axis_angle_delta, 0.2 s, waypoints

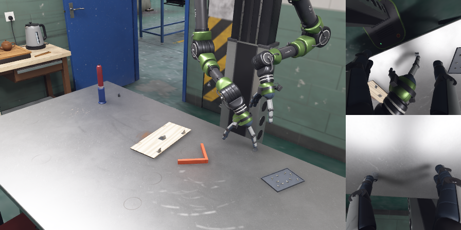R 265 202 33, 0 0 -100, 17 -98 0, 126, tips 0 -75 145, 12 74 147, -12 74 147. L 177 246 165, -2 -7 -100, 48 87 -7, 126, tips 0 76 146, 12 -74 147, -12 -74 146. Base. Camera 1453 824 836, -67 -59 -46, -67 75 2

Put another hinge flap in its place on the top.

right position: -1.1 0.1 -0.8; thumb: 0.0 0.0 0.0; index: 0.0 0.0 0.0; middle: 0.0 0.0 0.0
left position: 0.0 0.0 0.0; thumb: 0.0 0.0 0.0; index: 0.0 0.0 0.0; middle: 0.0 0.0 0.0
